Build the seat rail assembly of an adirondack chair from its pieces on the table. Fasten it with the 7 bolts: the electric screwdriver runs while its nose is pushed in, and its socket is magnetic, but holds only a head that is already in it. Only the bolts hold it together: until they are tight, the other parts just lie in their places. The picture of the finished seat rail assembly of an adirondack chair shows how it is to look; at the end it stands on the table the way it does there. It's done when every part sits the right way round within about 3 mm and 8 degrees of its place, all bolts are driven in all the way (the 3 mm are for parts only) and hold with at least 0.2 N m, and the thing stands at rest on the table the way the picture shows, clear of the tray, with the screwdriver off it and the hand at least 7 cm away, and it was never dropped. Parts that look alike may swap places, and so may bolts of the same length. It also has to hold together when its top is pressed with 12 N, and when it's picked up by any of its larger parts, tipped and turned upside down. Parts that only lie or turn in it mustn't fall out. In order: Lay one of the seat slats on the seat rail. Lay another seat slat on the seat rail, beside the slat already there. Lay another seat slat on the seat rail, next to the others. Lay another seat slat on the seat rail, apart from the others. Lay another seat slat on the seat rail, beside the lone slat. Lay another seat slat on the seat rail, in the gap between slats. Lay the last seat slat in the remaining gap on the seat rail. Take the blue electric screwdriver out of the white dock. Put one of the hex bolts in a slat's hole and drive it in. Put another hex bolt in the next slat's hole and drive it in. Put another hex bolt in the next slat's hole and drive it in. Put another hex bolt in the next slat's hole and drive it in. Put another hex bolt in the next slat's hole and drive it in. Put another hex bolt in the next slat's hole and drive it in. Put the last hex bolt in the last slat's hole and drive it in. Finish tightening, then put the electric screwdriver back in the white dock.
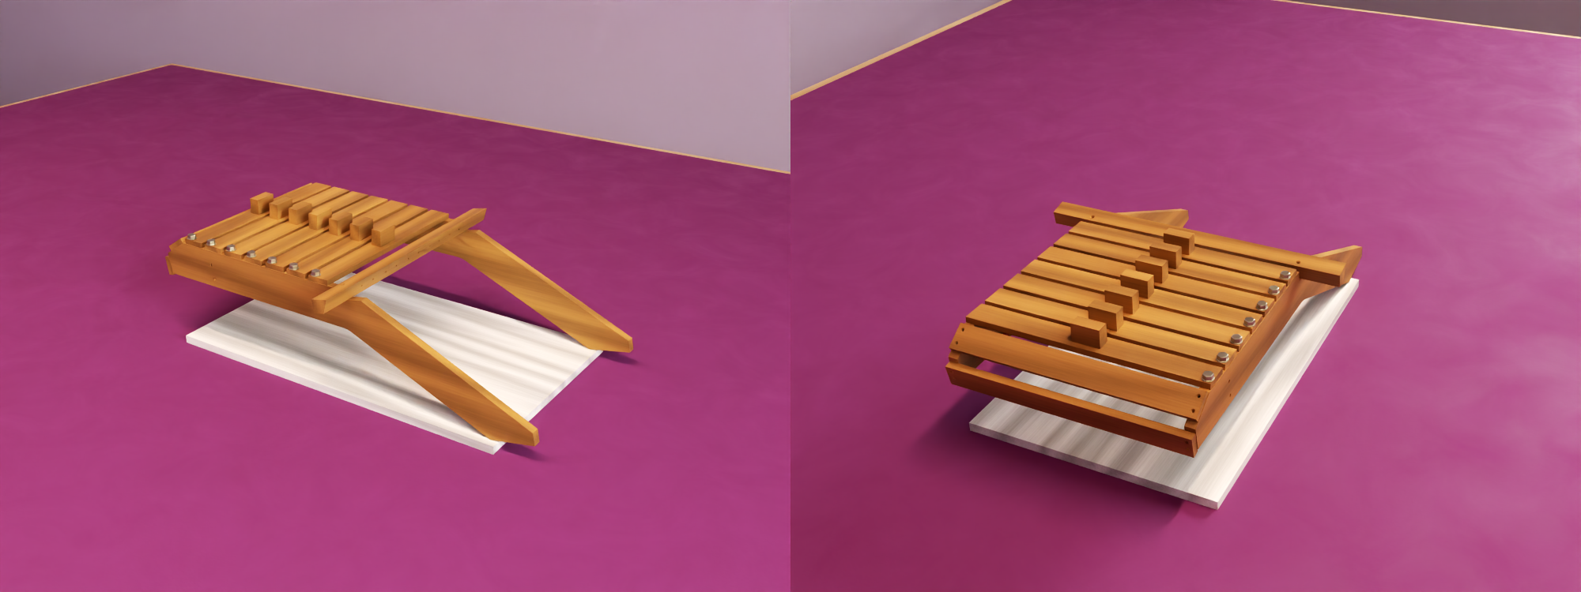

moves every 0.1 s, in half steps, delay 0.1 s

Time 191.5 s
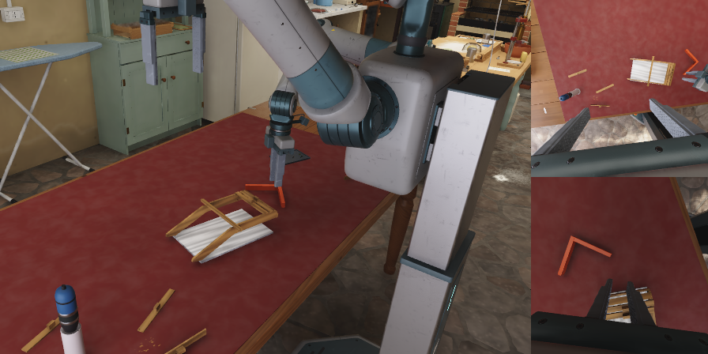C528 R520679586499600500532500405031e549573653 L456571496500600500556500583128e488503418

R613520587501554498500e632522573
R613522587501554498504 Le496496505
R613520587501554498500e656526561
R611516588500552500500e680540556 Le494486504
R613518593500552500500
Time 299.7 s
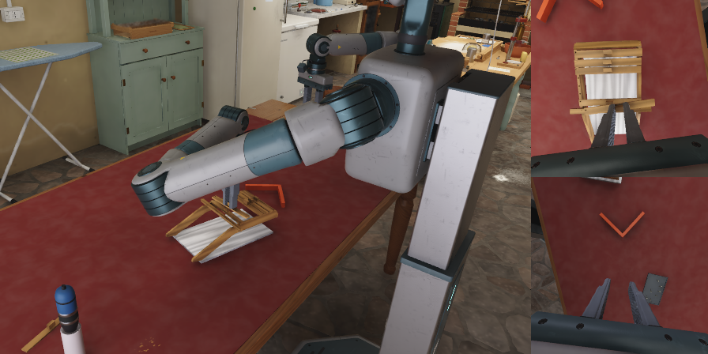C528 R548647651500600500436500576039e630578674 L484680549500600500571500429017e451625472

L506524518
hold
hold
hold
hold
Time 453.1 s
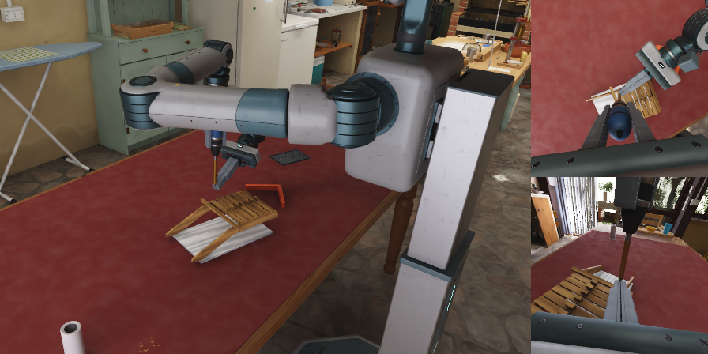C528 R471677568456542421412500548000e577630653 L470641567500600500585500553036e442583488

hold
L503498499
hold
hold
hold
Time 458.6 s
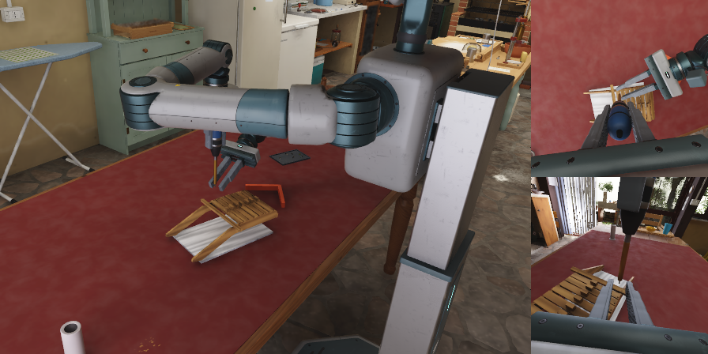C528 R470677568456542421412500548027e577630653 L470641567500600500577500564036e442584488

R499506491
R495516485 L501498498
R491526479499500502500 L501508498
R490530478 L502522496502500501500
R492532484497500501500 L500534496
R494528489 L499540493
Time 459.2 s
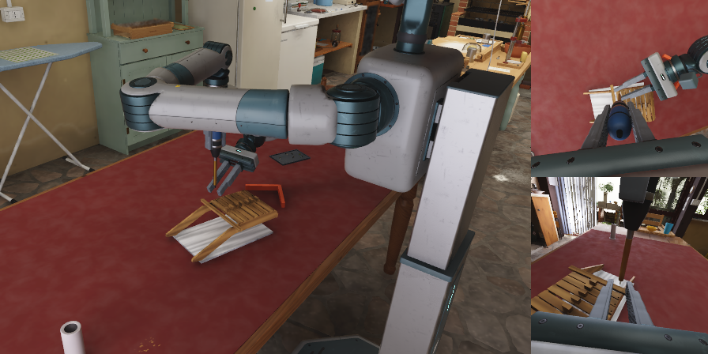C528 R469680565456542420412500548027e576633650 L470643567500600500577500564036e442585488

R499520493 L499540493501500503500
L499536491
L500524494
hold
hold
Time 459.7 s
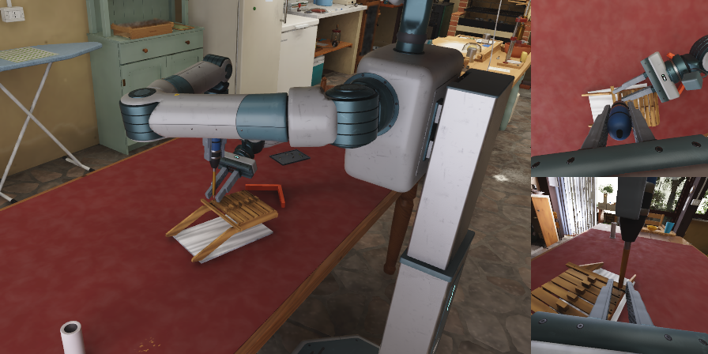C528 R468684564456541420412501548027e575637648 L470651566499600501577500564036e442590486

hold
hold
hold
hold
hold
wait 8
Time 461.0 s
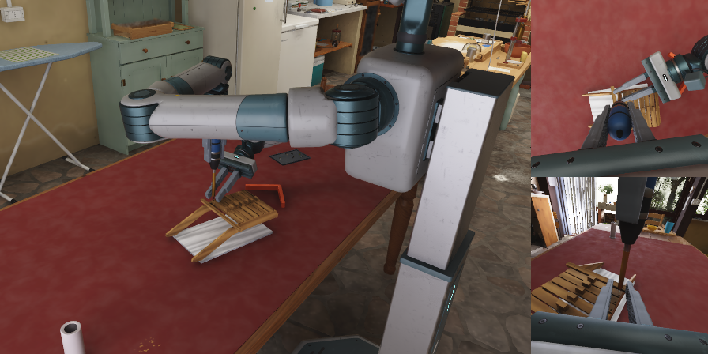C528 R468684564456541420412501548027e575637648 L470652566499600501577500564036e442590486

hold
hold
hold
hold
hold
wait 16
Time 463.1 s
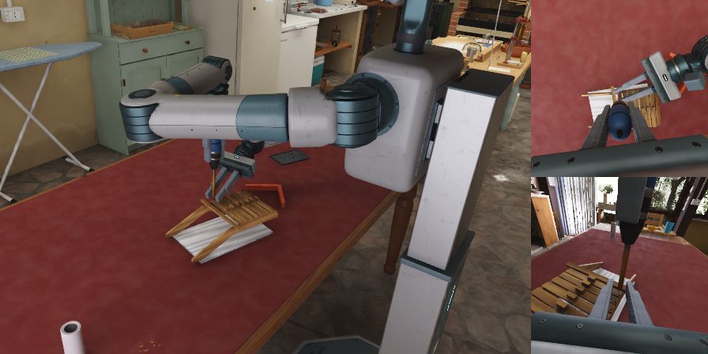C528 R468684564456541420412501548027e575637648 L470652566499600501577500564036e442590486

hold
hold
hold
hold
hold
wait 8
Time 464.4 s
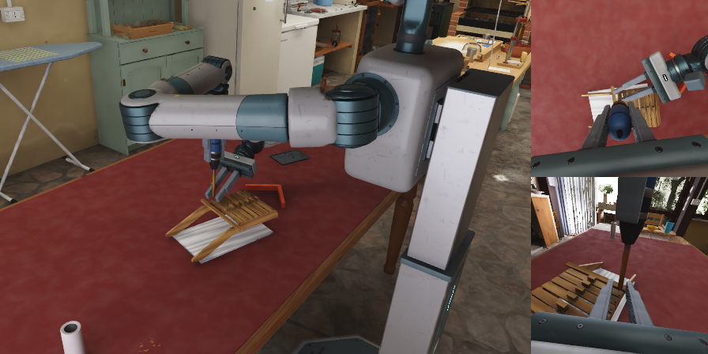C528 R468684564456541420412501548027e575637648 L470652566499600501577500564036e442590486

hold
hold
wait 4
L504500502
L505506504
L505508504
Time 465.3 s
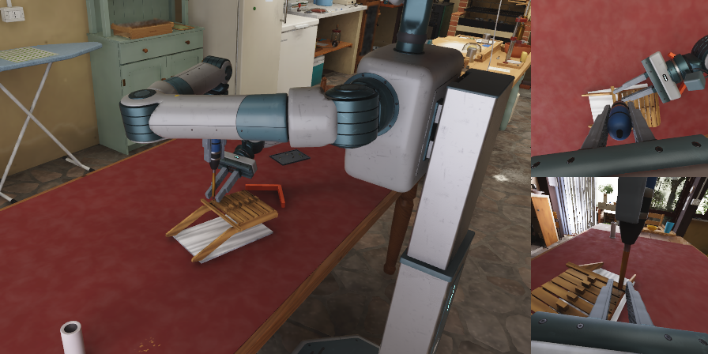C528 R468684564456541420412501548027e575637648 L470652566499600501577500564036e442590486

L503506503
hold
L501498503
L501498503
L503498503
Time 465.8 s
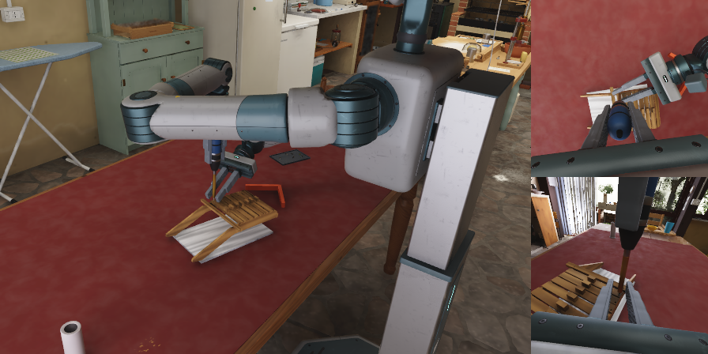C528 R468684564456541420412501548027e575637648 L470653567499600500577500564036e442591487

L506498502
L509496499
L506496496
L503498493
L498498495
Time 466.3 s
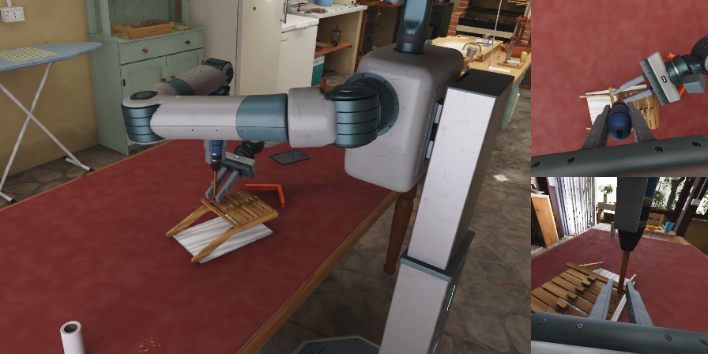C528 R468684564456541420412501548027e575637648 L471654568499600501577500564036e443591487

L497498497
L496496500
L498496504
hold
L505496504
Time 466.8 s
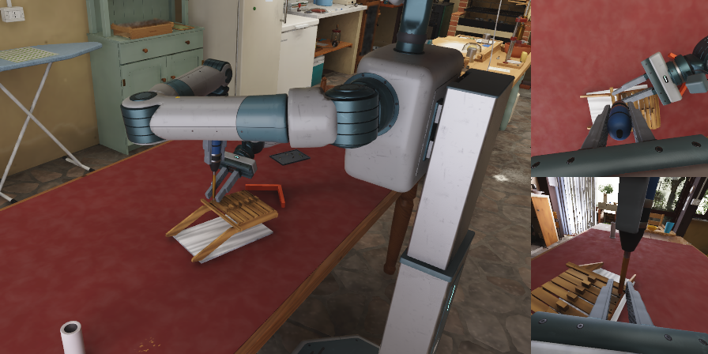C528 R468684564456541420412501548027e575637648 L470654567499600501577500564036e442591487

L506496500
L508496497
L505496493
L503496493
hold
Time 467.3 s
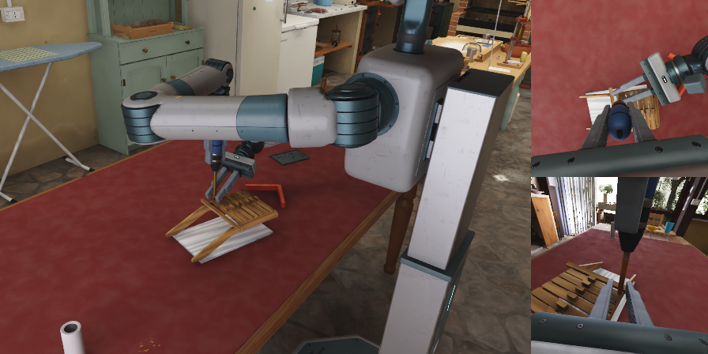C528 R468684564456541420412501548027e575637648 L470654568499600501577500564036e443591487

L503496499
L502496501
hold
hold
hold
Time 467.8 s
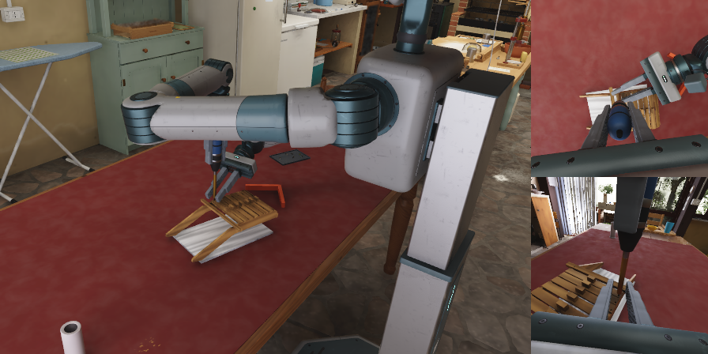C528 R468684564456541420412501548027e575637648 L470654567499600501577500564036e443591487

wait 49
L501500498
hold
L501502498
L501502498
hold
L499498497
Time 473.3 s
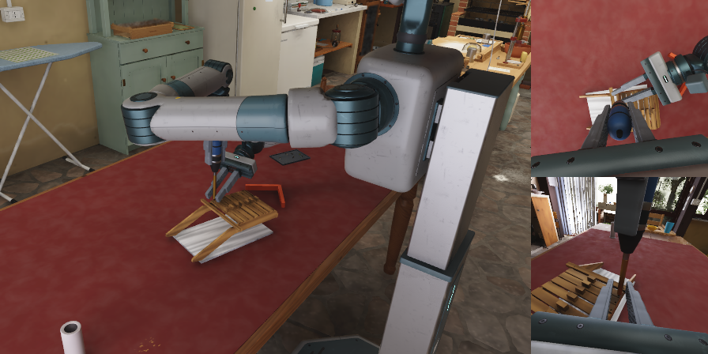C528 R468684564456541420412501548027e575637648 L470655567499600501577500564036e443592487

L499498497
hold
L502498496
L503498497
L505498498
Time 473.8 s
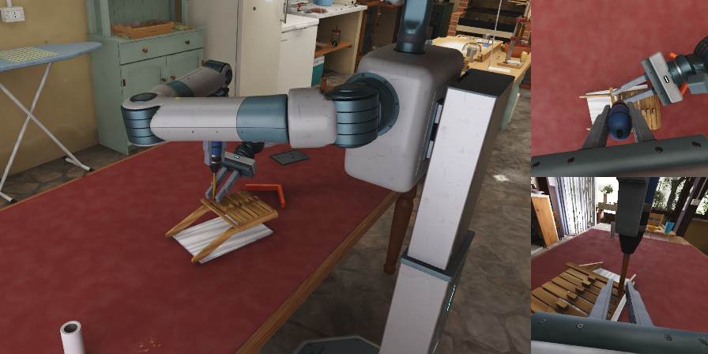C528 R468684564456541420412501548027e575637648 L470655567499600501577500564036e443592487

L504498500
L504498502
L501498503
L499498502
L497500501
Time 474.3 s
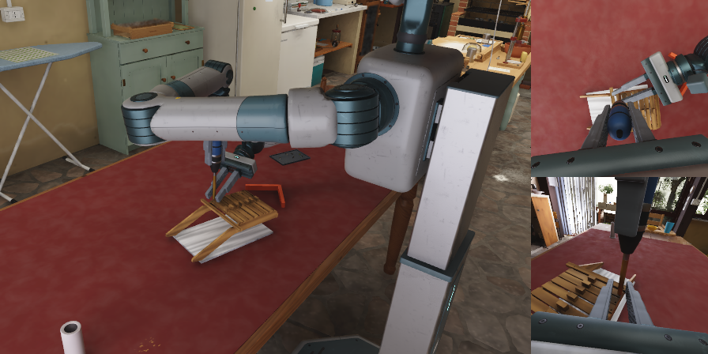C528 R468684564456541420412501548027e575637648 L470655567499600500577501564036e443592487

L499500497
L500500496
L502500494
L504500495
L505500498
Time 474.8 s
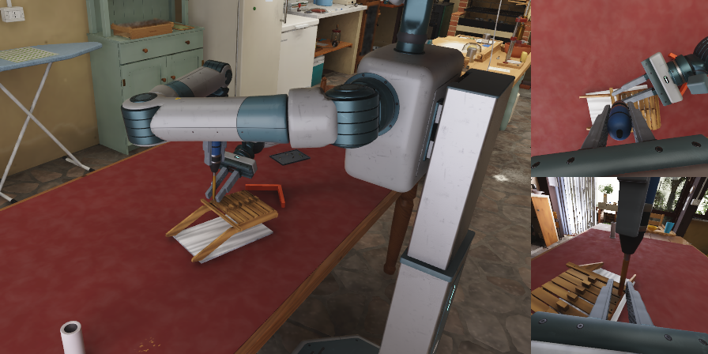C528 R468684564456541420412501548027e575637648 L470655567499600501577500564036e443592487

L504500500e500496504
L502500501
hold
hold
L503500499
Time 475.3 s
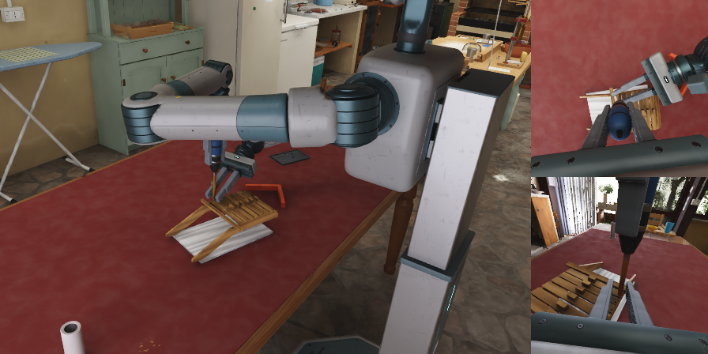C528 R468684564456541420412501548027e575636648 L470655567499600501577501564036e443591487

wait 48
L503498499
L503494499
hold
hold
hold
hold
hold
hold
hold
hold
hold
hold
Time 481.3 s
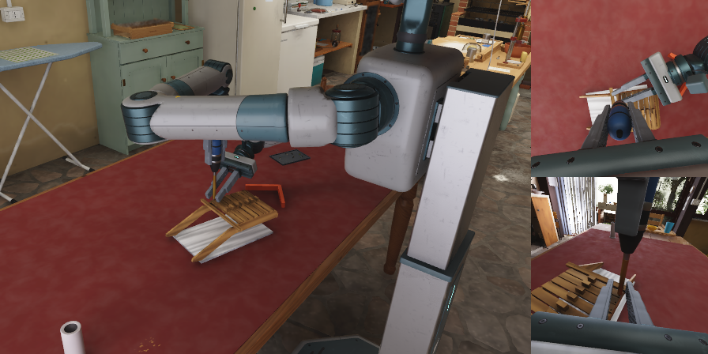C528 R468684564456541420412501548027e575636648 L470655567499600501577500564036e443591487

L501496498
L501498498
L501500498
hold
L503500497
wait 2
L503500499
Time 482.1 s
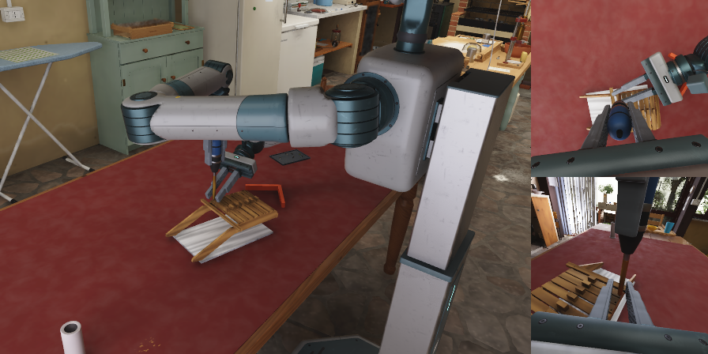C528 R468684564456541420412501548027e575636648 L470655567499600501577500564036e443591487

L502500501
hold
L500498500
L499500497
L500500496
L502500494
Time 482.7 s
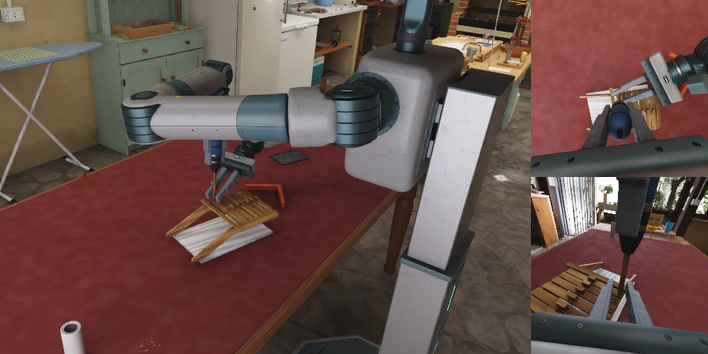C528 R468684564456541420412501548027e575636648 L470655567499600500577501564036e443591487

hold
L504498495
L505500498
L504498500
L503498503
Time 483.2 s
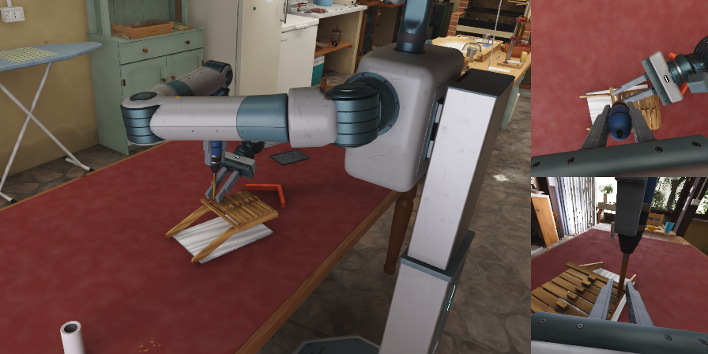C528 R468684564456541420412501548027e575636648 L470655567499600501577500564036e442592486

L501498503
L500498500
hold
hold
L501500498
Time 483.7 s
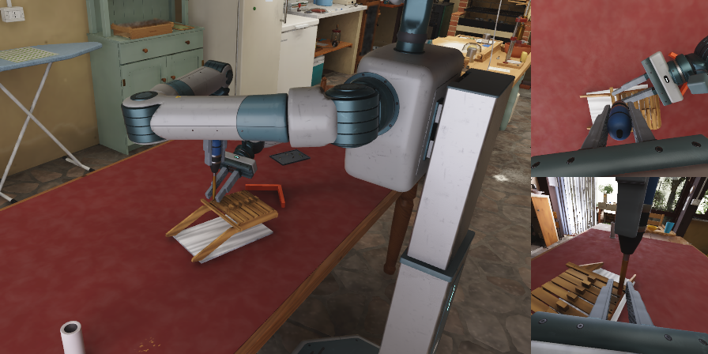C528 R468684564456541420412501548027e575636648 L470655567499600500577501564036e443591487

hold
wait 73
R502502501
R502504501 L500502500
R500508500 L501502498
R501508498 L501504498
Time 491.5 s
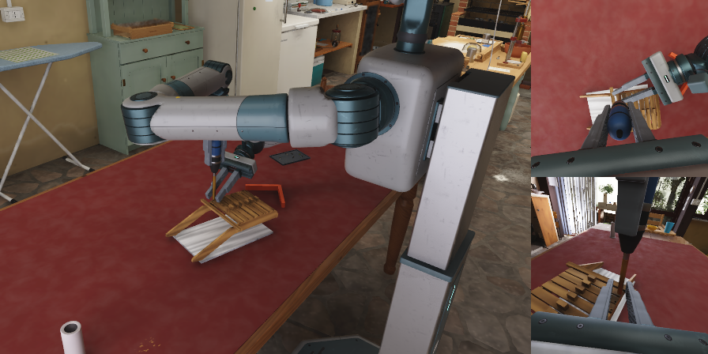C528 R468685564456541420412501548027e575637648 L470655567499600500577500564036e443592487

R501506498
L503504499
L503506499
L504506502
hold
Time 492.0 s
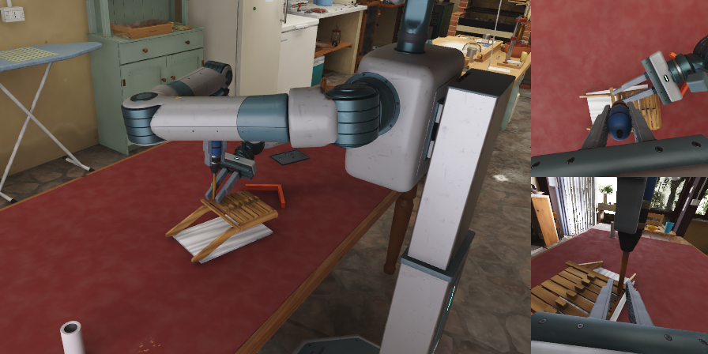C528 R468685564456540420412501548027e575638647 L470655567499600501577501564036e443592487

R501504498 L501506503
hold
L500508500
hold
R501506498
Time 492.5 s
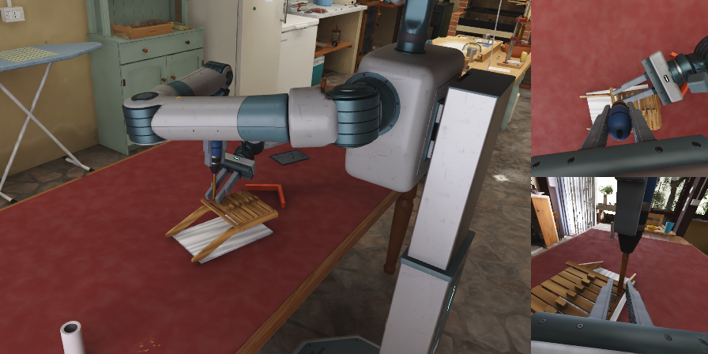C528 R468685564456540420412501548027e575638647 L470656567499600500577501564036e443592488

hold
hold
hold
L501506498
hold
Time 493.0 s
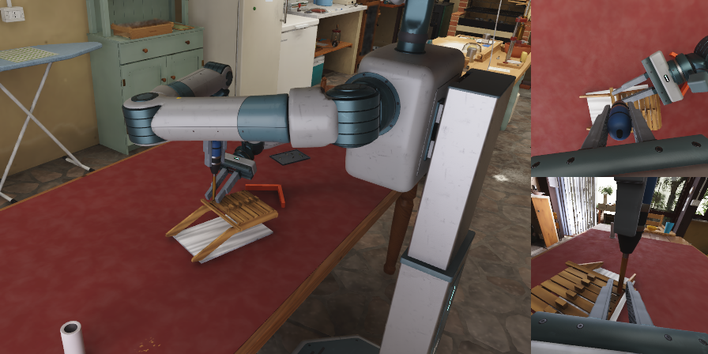C528 R468685564456540419412501548027e575638647 L470656567499600500577501564036e443592487

L503506499
hold
L502506501
L502506501
hold
